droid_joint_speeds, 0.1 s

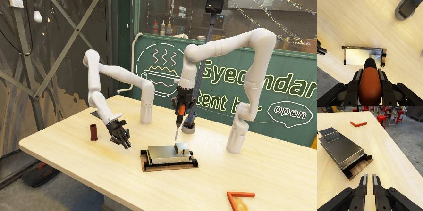R joints -55 65 -60 113 0 27 96, 491 -215 864, 14 78 -60, 98 -18 0, 12. L joints 19 17 -40 92 10 73 79, 320 15 1060, -1 -5 -100, -65 76 -3, 35. Camera 1173 251 1484, -83 -36 -42, -43 90 8

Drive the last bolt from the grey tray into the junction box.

[0.00, 0.00, 0.00, 0.00, 0.00, 0.00, 0.00, 0.86, 0.08, 0.02, -0.03, 0.17, 0.07, -0.02, 0.00, 0.70]
